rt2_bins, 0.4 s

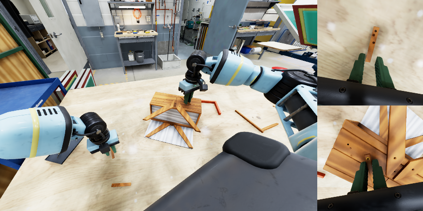R 492 -390 181, -1 0 -100, -1 100 0, 11. L 501 45 38, 0 0 -100, -7 -100 0, 22. Base. Head -30 42. Camera 191 -41 543, 64 -37 -67, -50 -87 0

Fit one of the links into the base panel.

0 129 128 125 128 128 129 236 128 128 128 128 128 128 205 128 128 128 128 128
